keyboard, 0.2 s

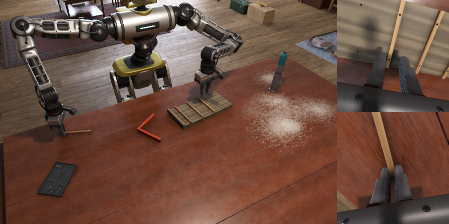R -491 866 875, 0 100 -1, 11 -1 -99, 9. L 178 787 1075, 0 100 -1, -84 -1 -54, 22. Base. Camera 880, 0 65 76, 100 1 0

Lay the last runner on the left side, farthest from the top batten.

R> d4 r15 s2 l1 x9 L> a11 r9 s5 k2 e1 j3
